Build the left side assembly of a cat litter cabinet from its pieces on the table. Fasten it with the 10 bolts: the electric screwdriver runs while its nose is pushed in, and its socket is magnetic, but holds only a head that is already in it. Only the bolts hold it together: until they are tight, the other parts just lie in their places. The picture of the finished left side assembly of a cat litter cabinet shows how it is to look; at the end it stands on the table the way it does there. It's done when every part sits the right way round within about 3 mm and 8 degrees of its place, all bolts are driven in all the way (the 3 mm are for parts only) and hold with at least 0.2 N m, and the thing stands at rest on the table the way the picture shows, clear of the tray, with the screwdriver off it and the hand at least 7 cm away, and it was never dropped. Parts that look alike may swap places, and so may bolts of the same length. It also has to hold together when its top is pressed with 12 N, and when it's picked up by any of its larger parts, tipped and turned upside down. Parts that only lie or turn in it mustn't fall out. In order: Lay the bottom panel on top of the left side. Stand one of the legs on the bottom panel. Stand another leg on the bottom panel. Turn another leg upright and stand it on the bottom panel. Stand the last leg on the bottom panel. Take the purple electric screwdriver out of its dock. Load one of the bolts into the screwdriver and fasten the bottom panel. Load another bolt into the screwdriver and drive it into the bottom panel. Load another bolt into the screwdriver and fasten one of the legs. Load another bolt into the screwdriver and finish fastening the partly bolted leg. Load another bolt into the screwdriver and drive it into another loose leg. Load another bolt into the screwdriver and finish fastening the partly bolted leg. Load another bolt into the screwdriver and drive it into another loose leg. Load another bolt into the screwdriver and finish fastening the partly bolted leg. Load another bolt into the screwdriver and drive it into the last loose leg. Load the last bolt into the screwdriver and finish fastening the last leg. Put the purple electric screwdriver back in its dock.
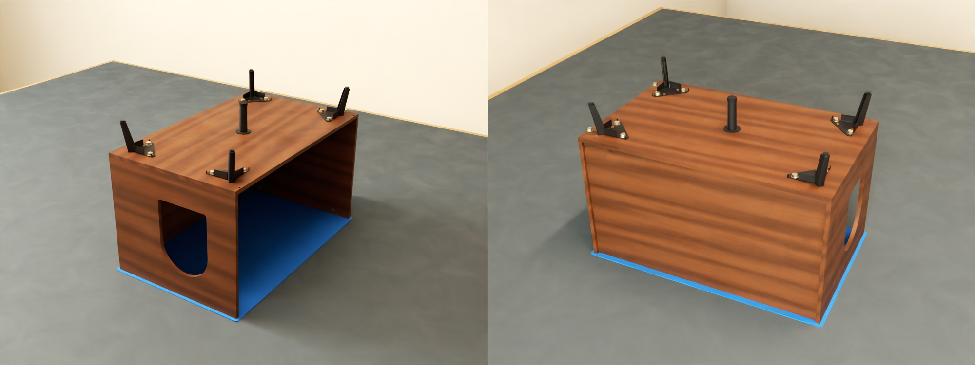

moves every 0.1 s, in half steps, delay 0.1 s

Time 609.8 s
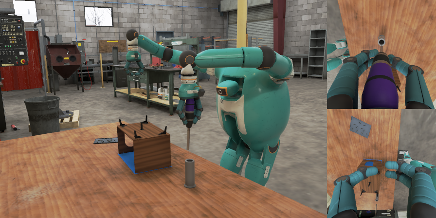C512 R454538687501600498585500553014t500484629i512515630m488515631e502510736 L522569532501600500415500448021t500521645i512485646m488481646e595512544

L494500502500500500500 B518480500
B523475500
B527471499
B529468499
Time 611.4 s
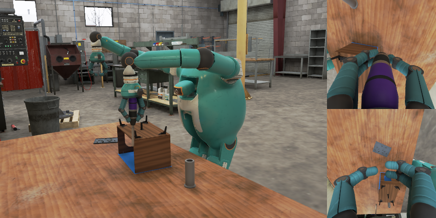C512 R397539703501600498585500552014t500484629i512515630m488515631e446510752 L464570548501600500415501448021t500521645i512485646m488481646e538512559

hold
hold
hold
hold
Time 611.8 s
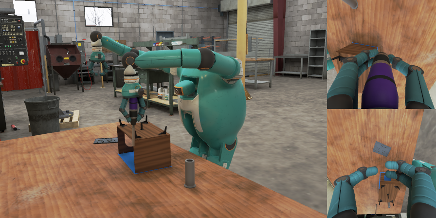C512 R398538703501600498585500552014t500484629i512515630m488515631e446510752 L465569547500600500415500448021t500521645i512485646m488481646e539512559

hold
hold
hold
hold
hold
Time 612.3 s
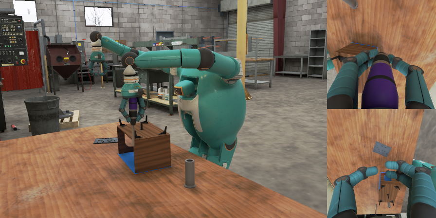C512 R397539703501600498585500552014t500484629i512515630m488515631e446510752 L465569548501600500415500448021t500521645i512485646m488481646e538512559

hold
hold
hold
hold
Lm500526488
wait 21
Lt500469484
hold
hold
hold
hold
hold
R500506500500498500500t500502500m500499499 L500490500
R501520497500492500500t500507497i500496498m500495497e502498506 L500474500
R501542494500486500500t500512494i500491496m500491496 L500450500
R501564490499478498500t500514491i500488494m500488494 L500428500
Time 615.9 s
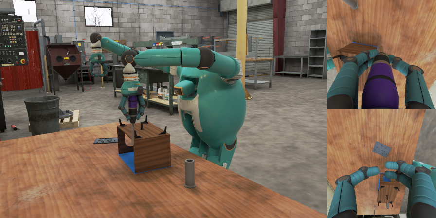C512 R397542703501600498583500556008t500488628i512513629m488512629e446510752 L465566547501600500415500448021t500521645i512485646m488481646e538511559

R500582488501472497500t500510494 L500420507500502500500
R498592489501470497500t500492506i500504504m500504504 L501434523500504500500
R498598489499468498500t500491506 L499456546499508498500
R498598487499466498500m500506504 L496476572497512499500
